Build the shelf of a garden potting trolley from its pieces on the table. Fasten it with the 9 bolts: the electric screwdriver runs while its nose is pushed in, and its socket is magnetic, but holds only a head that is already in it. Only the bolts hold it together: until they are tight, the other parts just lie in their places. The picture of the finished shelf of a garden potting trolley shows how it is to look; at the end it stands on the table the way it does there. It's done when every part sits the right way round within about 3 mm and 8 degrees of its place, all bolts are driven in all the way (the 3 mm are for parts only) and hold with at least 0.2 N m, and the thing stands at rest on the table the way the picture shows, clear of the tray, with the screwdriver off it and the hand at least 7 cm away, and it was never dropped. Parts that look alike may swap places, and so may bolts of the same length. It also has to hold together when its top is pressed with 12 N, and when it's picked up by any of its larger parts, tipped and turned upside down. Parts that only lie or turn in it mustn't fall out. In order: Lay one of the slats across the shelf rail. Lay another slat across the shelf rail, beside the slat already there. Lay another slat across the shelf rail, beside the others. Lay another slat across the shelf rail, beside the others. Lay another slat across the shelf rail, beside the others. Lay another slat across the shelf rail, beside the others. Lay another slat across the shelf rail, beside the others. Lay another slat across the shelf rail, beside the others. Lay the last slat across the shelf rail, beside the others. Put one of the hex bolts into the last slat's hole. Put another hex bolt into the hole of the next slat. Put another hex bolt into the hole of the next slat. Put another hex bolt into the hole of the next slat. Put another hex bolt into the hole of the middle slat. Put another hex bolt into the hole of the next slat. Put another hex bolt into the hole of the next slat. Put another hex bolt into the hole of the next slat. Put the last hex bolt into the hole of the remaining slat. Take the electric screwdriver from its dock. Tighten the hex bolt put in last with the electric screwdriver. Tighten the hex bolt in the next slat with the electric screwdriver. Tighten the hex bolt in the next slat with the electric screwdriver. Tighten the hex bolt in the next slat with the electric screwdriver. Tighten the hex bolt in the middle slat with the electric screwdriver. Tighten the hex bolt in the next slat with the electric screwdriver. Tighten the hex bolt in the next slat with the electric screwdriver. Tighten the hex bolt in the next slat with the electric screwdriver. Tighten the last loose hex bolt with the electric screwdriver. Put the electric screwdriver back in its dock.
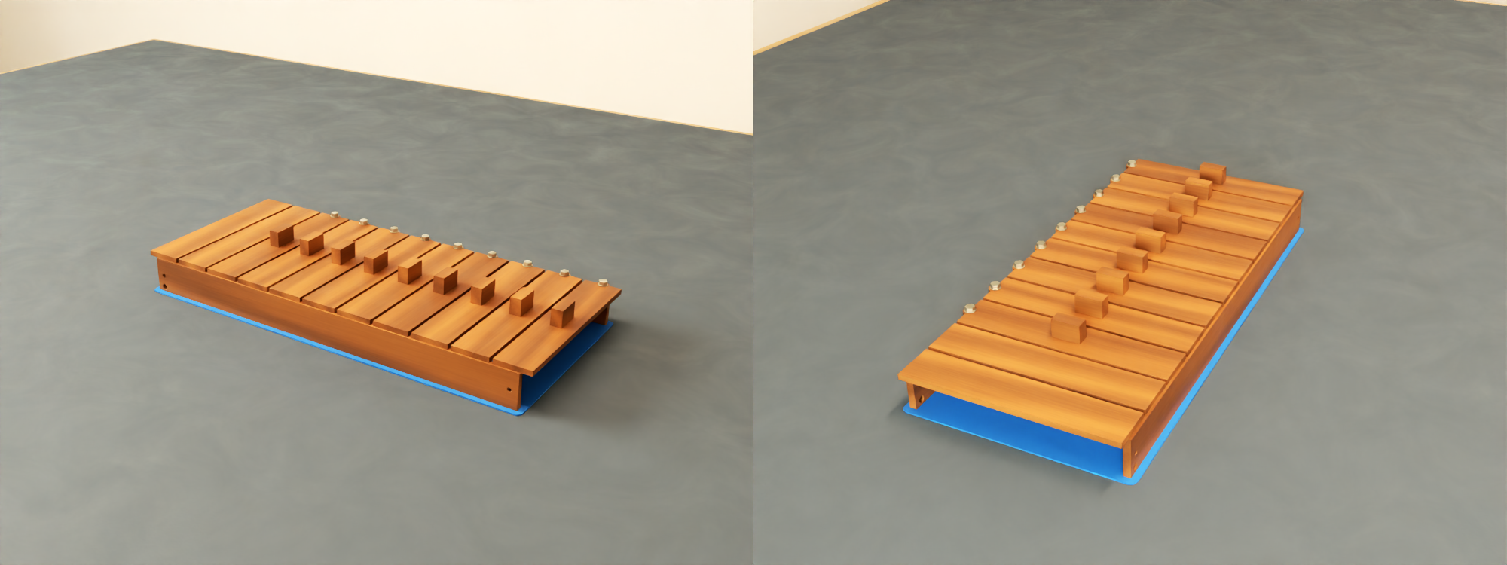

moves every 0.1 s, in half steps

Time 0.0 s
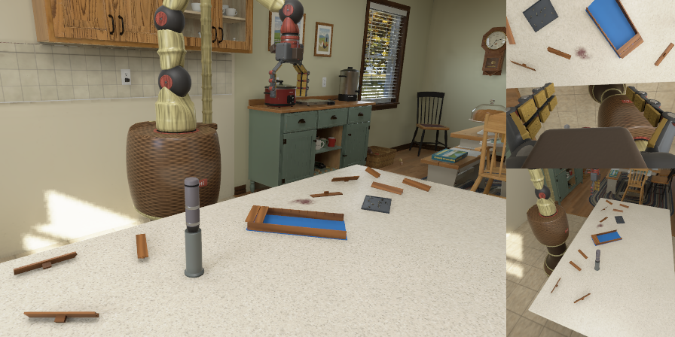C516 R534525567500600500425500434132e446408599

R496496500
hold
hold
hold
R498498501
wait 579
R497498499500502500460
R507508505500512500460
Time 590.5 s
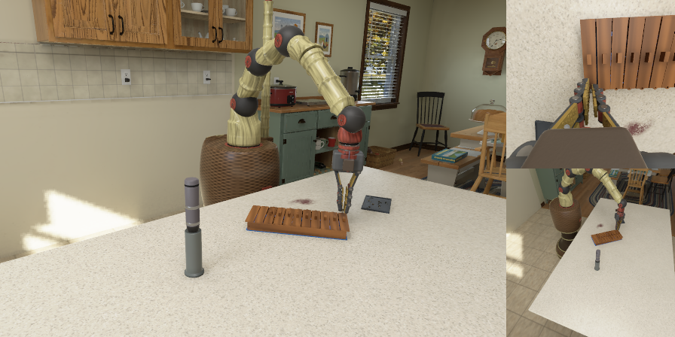C516 R578607517500600499402500518004e536476592

R496502502
hold
R499500503
R499500503
hold
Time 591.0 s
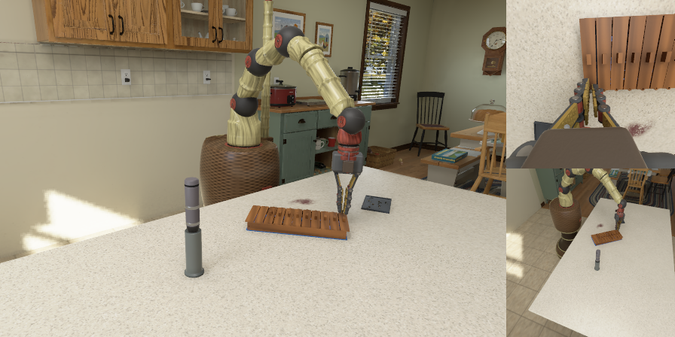C516 R578608517500600499402500518004e536477591

R499500503
hold
R499500503
hold
R499500503
R499502503
R499496503
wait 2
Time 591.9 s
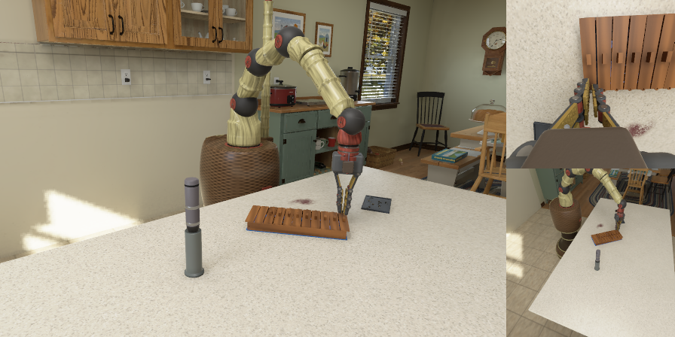C516 R578608517500600499402500518004e536477591

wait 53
R498498501500500500505
hold
hold
hold
hold
hold
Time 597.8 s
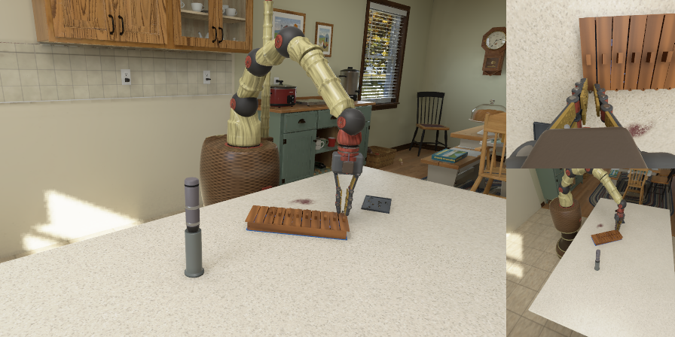C516 R578609517500600499402500518011e536477591

R501492502
R501482502
R504470507500496500500
R521466525500486500500
R541468546500472500505
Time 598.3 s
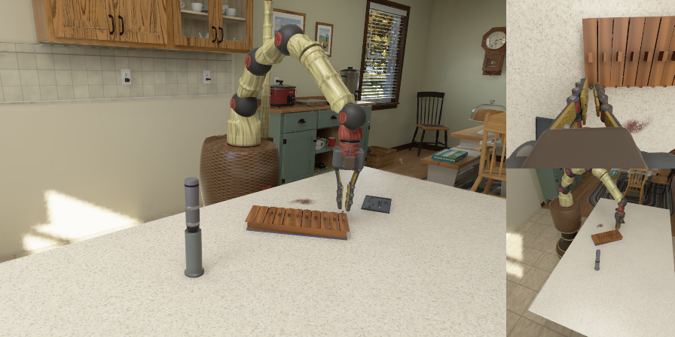C516 R579605518500600499401500516011e536474593

R561478567500462500500
R572486575500458500500
R576494582500456500500
R575496580500454500496
R573496581500454500500
